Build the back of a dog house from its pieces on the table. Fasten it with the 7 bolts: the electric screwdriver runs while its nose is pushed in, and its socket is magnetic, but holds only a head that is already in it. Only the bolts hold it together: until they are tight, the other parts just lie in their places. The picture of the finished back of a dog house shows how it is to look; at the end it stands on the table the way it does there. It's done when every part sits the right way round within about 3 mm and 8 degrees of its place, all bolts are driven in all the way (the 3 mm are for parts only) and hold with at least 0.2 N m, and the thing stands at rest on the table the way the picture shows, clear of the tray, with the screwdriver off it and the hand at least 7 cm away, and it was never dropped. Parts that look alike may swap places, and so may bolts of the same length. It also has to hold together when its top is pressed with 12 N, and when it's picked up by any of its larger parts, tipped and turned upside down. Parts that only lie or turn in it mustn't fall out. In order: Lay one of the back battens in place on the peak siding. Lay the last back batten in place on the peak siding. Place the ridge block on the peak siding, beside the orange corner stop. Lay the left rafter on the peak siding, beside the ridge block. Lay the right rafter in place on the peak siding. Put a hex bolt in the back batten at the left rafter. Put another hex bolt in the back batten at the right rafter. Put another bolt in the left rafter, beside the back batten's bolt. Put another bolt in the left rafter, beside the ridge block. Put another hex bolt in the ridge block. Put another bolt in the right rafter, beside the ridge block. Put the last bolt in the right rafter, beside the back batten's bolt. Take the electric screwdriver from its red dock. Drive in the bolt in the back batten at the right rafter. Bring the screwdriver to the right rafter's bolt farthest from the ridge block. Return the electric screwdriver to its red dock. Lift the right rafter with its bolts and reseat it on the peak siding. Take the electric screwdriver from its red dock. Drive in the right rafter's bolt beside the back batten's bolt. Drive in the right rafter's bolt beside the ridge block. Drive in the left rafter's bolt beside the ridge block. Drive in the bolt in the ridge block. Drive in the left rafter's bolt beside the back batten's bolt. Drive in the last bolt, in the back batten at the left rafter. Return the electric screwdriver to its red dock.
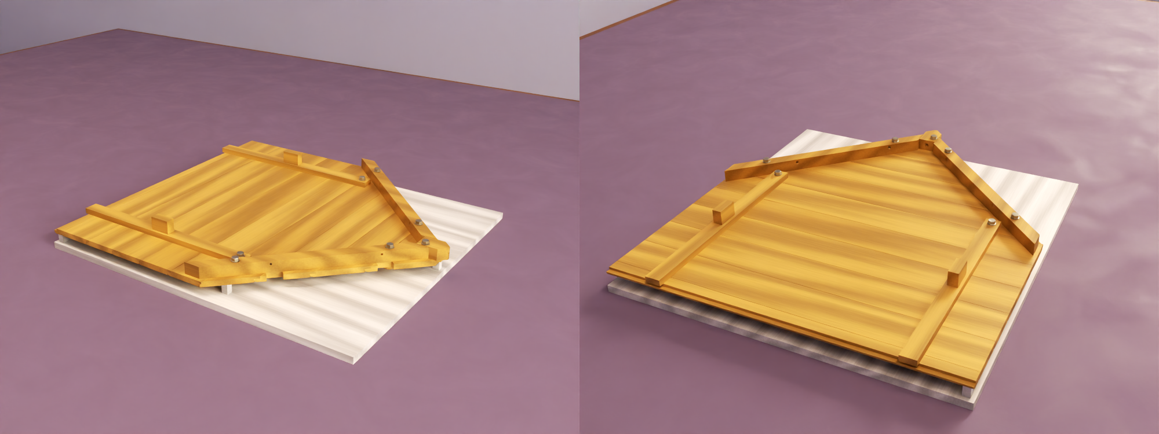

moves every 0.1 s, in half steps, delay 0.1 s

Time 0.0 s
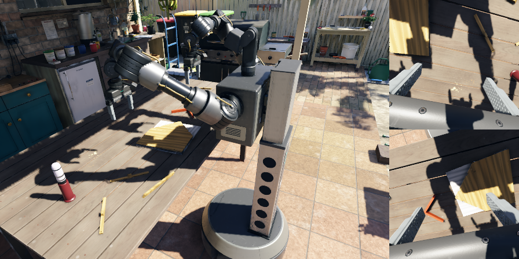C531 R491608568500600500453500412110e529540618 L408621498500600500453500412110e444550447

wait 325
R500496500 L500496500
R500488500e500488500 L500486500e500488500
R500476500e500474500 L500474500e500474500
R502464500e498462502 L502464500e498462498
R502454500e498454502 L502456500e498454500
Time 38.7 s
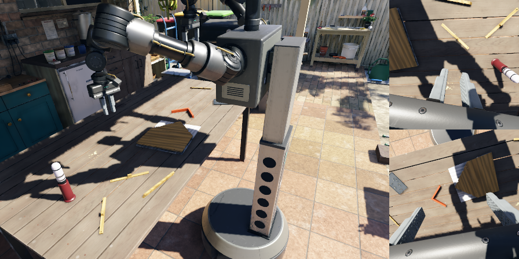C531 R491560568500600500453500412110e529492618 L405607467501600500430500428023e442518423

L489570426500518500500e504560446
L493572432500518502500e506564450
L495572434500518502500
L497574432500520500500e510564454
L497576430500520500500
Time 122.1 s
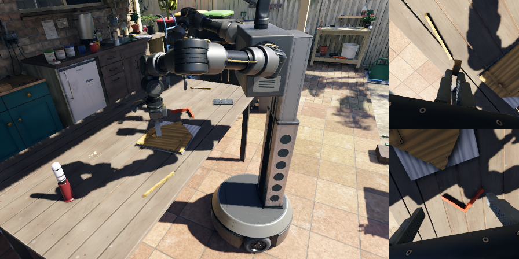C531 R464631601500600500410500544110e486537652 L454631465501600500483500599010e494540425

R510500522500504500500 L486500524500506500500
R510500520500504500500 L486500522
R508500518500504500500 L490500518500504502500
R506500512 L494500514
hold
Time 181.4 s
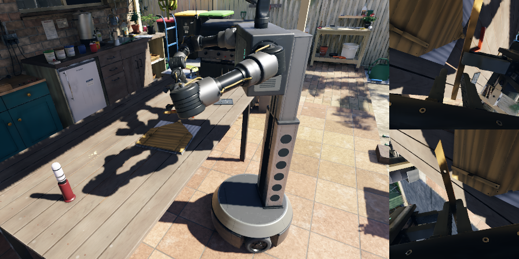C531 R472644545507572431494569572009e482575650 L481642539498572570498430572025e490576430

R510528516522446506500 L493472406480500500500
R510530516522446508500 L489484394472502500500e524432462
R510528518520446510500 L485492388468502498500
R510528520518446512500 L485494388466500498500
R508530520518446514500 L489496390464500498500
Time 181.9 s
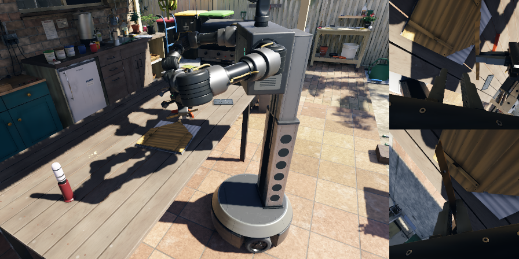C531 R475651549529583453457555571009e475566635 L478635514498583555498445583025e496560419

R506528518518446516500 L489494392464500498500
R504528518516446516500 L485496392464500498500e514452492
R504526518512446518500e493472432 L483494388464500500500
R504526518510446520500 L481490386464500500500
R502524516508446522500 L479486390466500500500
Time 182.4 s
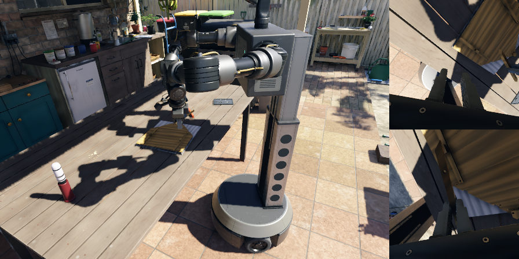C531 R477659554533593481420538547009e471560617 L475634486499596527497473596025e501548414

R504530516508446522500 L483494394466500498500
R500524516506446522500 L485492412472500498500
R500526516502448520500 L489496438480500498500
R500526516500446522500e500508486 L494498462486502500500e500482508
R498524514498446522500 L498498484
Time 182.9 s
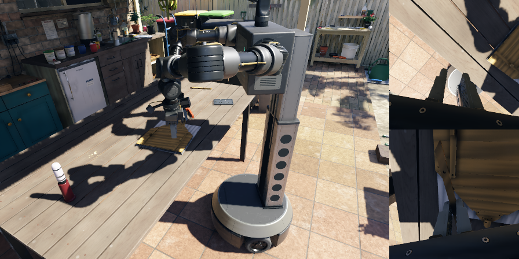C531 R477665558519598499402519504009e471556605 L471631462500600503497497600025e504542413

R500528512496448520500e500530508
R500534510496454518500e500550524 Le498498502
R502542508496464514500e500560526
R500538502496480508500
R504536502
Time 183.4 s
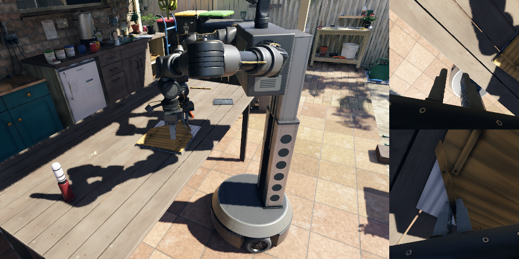C531 R476673561501600501408501461009e471565608 L470631460500600500498500600025e504540414

hold
hold
R500500500
hold
hold
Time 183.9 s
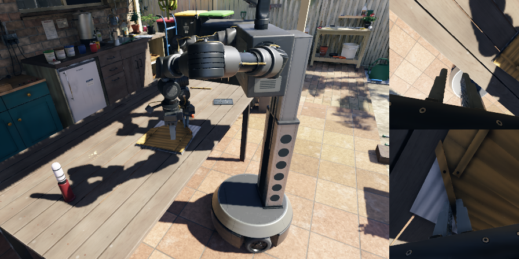C531 R477678561500600500409500458009e471569608 L470631460500600500498500600025e504541414

hold
hold
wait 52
R500504500
R500510500
R500512502
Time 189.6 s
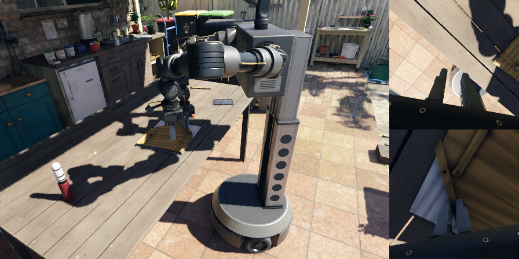C531 R477678561500600500409500458009e471569608 L470631460500600500498500600025e504541414

R498512502e502516508
R496510502
R498508500e502522510
R500506500
R500506500
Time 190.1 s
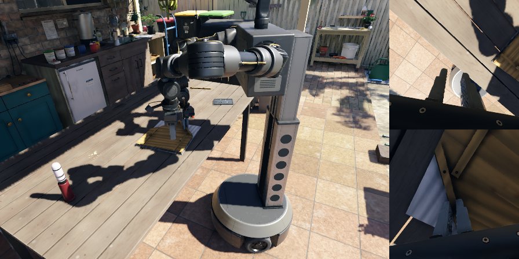C531 R476681561500600500409500458009e472573609 L470631460500600500498500600025e504540414

R500506500
R502510500
hold
R500506500
hold
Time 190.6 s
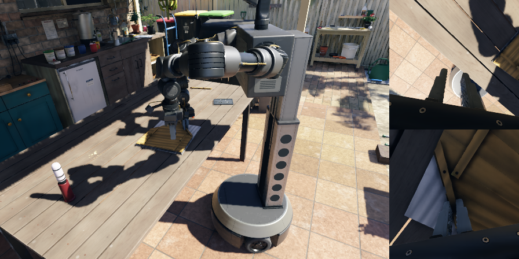C531 R476682561500600500409500458009e472575610 L470631460500600500498500600025e504541414

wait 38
R502504500
R502502498500500500514
R502502498500500500513
hold
hold
hold
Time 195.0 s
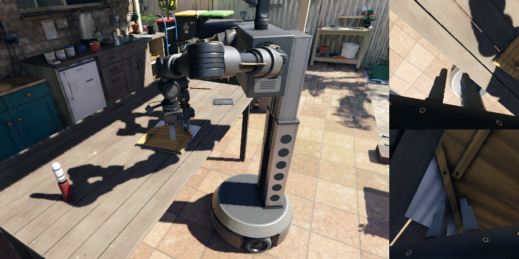C531 R477683561500600500409500458022e472575609 L470631460500600500498500600025e504541414

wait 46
R500492502
R498476504
R500460516500504500500
R506454542500514500500
R509462570500524500500
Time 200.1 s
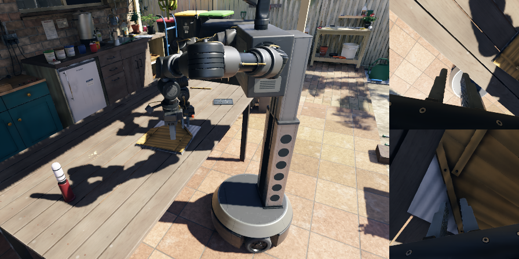C531 R476678562500600500409500459022e472572611 L470631460500600500498500600025e504541414

R513480590500532500500
R515496600500536498503
R515502604500536498500
R517500604500538500500
R517498604500536500500
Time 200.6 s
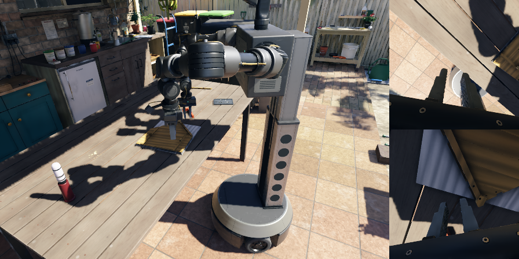C531 R480673585500600500401500486022e475568635 L470631460500600500498500600025e504541414

R517498608502536500500
R515496608502536500500e557506611
R515496606500538500500
R515500606500538500500
R515502602500536500500
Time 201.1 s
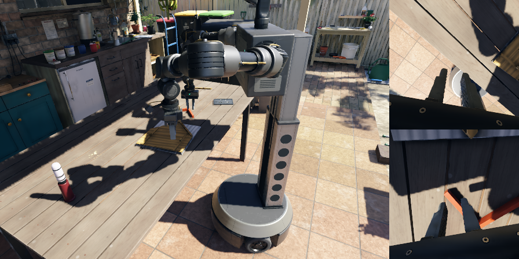C531 R484672613500600500402500520025e488569664 L470631460500600500498500600025e504540414

R513494600502536500500 L500500500
R513492598502536500500
R513494598500536500500e587500575
R515498602500536500500
R517498606500538500500
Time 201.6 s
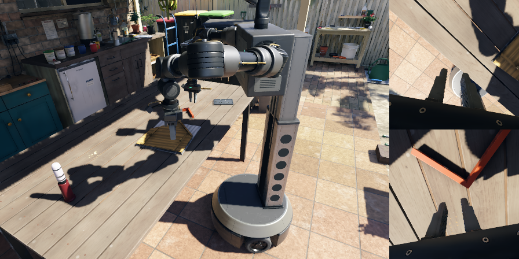C531 R488671639500600500414500550025e509568685 L470631460500600500498500600025e504540414

R515496604500538500500
R515496602500536500500
R515496600500536500500
R517498602502536500500
R517498606502536500500
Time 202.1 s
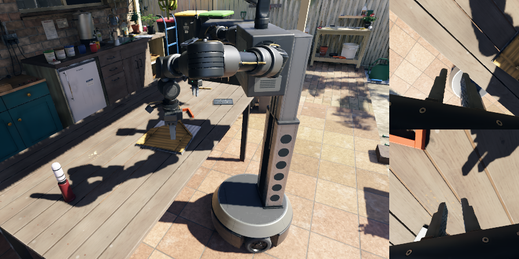C531 R492671666500600499435500576025e531566698 L470631460500600500498500600025e504540414

R517498604500536500500
R515498604500538500500
R513498604502538498500
R511500604502536498500
R511500604500536500500
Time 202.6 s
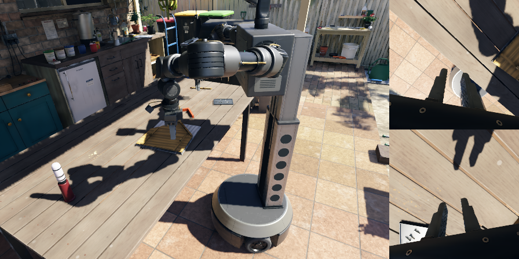C531 R496670694500600500464500593025e545566702 L470631460500600500498500600025e504540414

R515500606500536500500
R515500608502536500500
R513500608502536500500
R511496604502538500500
R511498598502536500500
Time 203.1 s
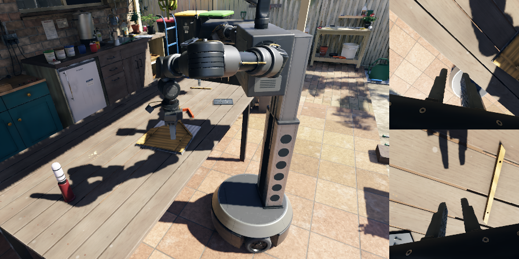C531 R500670722501600499497501600025e547567702 L470631460500600500498500600025e504540414

R509508590502532500500
R507522570502524500500
R506530538502514500500
R504530514
R502518502
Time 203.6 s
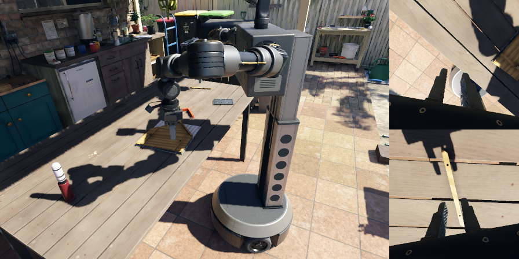C531 R502674741501600500522500598025e537572699 L470631460500600500498500600025e504540414

hold
hold
hold
hold
hold
hold
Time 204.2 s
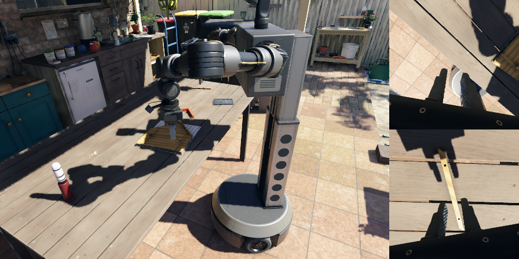C531 R503676742501600500522500598025e536574699 L470631460500600500498500600025e504540414

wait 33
R500510498
R502528498
R500542498
R500546500
R498538500
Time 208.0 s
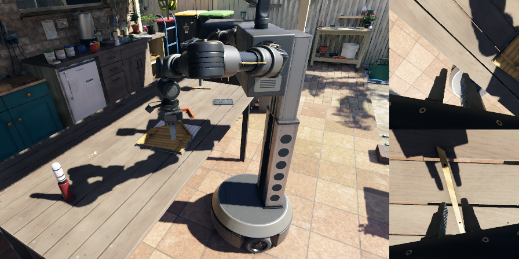C531 R503681741501600500522500598025e535577698 L470631460500600500498500600025e504540414

R500526500
R500514500500500502500
hold
hold
R500500500500500500475
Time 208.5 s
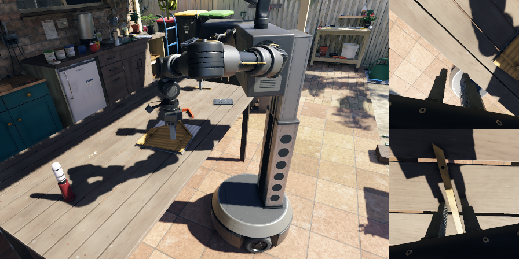C531 R503687741500600500522500598025e532582696 L470631460500600500498500600025e504540414

hold
hold
hold
hold
hold
hold
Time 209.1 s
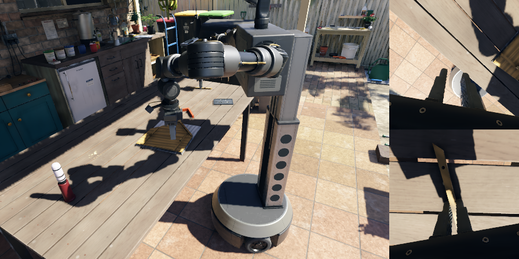C531 R503688741500600500522500598009e532582696 L470631460500600500498500600025e504540414

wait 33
R500490500
R502472500
R500450492500504500500
R496436476500510500500
R488438454500518500500
R479460426498528500500
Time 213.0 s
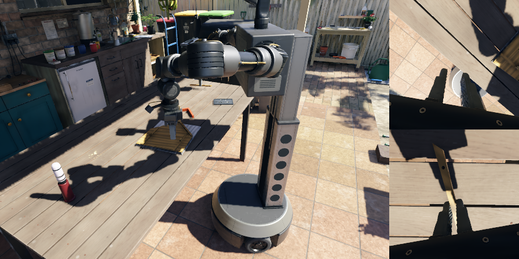C531 R502679740500600501525500597009e538574699 L470631460500600500498500600025e504540414

R469482408498536498500
R465494404500542498500
R463500402500542500500
R465504402498542500500
R463502400498544500500e474498494
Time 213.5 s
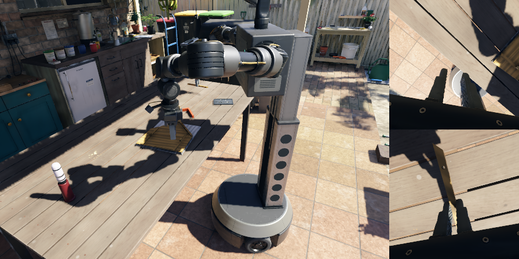C531 R494673717500600501554499584009e543569701 L470631460500600500498500600025e504540414

R461498400498544500500
R457496400500542500500
R459498402500542500500
R461498400500542500500
R465498400498542500500
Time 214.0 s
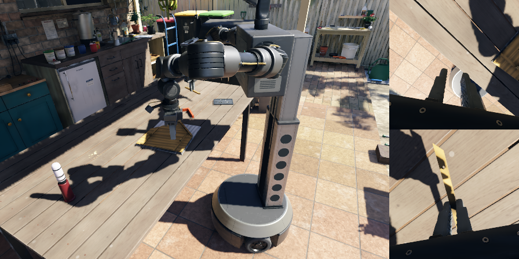C531 R484673691500600500582500557009e534570699 L470631460500600500498500600025e504541414

R467500398498542500500
R469502398498542500500e440510469
R469502396500544500500
R467500400500544500500
R467500402500542498500
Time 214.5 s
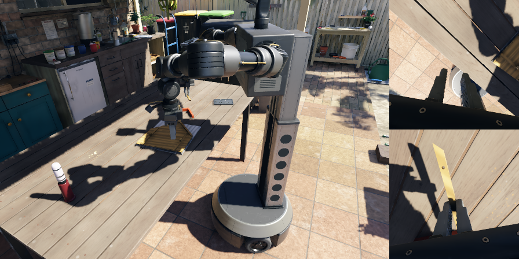C531 R475673665500600500597500522009e520573692 L470631460500600500498500600025e504540414

R463498404498542500500
R461498402500542500500
R461500402500542500500e431512439
R461500400500542500500
R463498400500544500500
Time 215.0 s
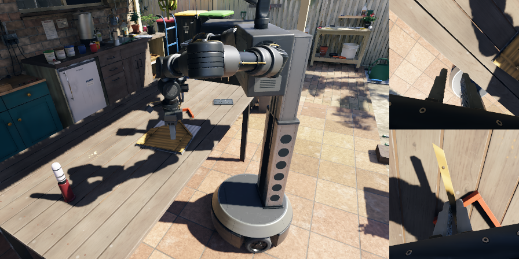C531 R465673639500600500599500485009e503578678 L470631460500600500498500600025e504540414

R465496400500544500500
R469498402500542500500e443506423
R467498402500542500500e443494417
R467500402500542500500
R465500400500544500500e455500412
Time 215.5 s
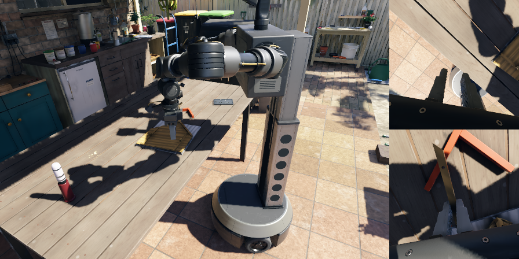C531 R456673613500600500586500448009e487580659 L470631460500600500498500600025e504541414

R467498402500542502500e457492408
R465494402500542502500
R465496400500542502500
R467502404498540500500
R469512416498536500500
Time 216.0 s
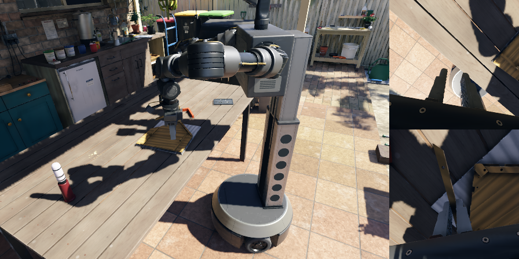C531 R447672587500600500559500420009e476580634 L470631460500600500498500600025e504541414

R475524438500528500500
R486532466500514502500
R496530490500504502500
hold
hold
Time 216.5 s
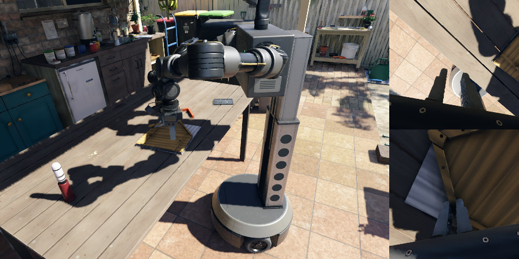C531 R441678574500600500542500409009e474586618 L470631460500600500498500600025e504541414

R500500500
hold
hold
hold
hold
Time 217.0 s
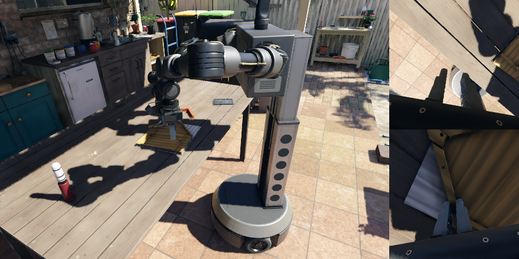C531 R441679574499600500542500409009e474586618 L470631460500600500498500600025e504541414

hold
hold
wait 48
R502504500500502500500
R502510500
R504512502
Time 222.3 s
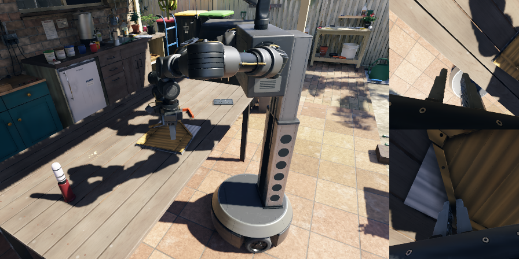C531 R441679574500600500542500409009e475586618 L470631460500600500498500600025e504541414

R502510502
R502508502
R502508502
R502506502
R500506500
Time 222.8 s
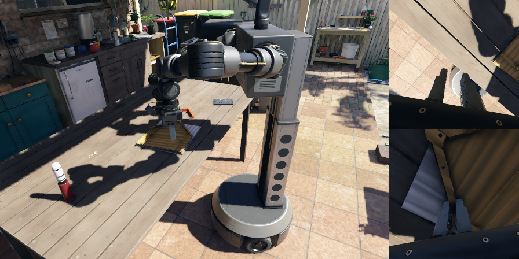C531 R442682574500600500542500409009e475588618 L470631460500600500498500600025e504541414

R500506500
R502506500
hold
hold
hold
hold
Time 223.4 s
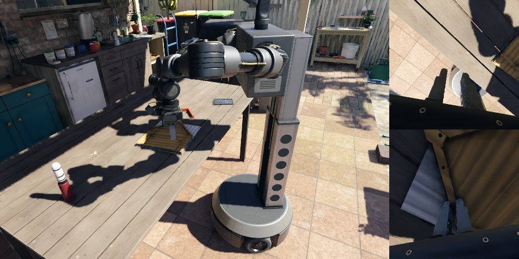C531 R442683574500600500542500409009e475589618 L470631460500600500498500600025e504541414

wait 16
R500504500
hold
hold
hold
hold
hold
hold
hold
hold
hold
hold
hold
hold
hold
R500502500
hold
R500500500500500500514e498492498
R500500500500500500513
hold
hold
hold
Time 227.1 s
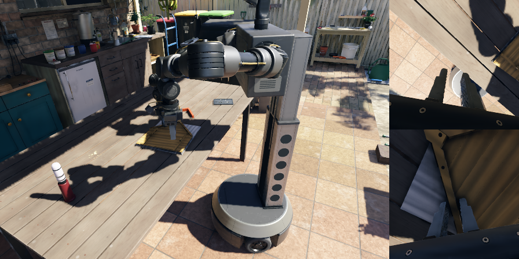C531 R442683574499600500542500409022e475588618 L470631460500600500498500600025e504541414

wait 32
R502490500
R502476500500498500500
R502456504500492500500
R508438510500482500500
R512430518500468500500e492436534
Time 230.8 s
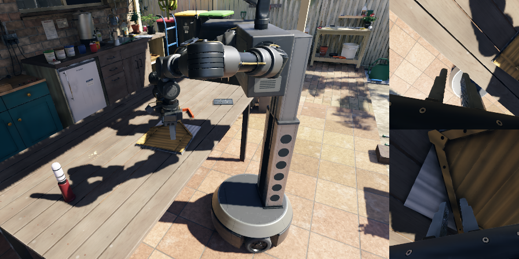C531 R442678574499600500544500410022e474585619 L470631460500600500498500600025e504541414

R518432526500456498500
R522436530500448498500e496428540
R528440530500444500500e500426540
R530440528500444500500
R530436526500444498500
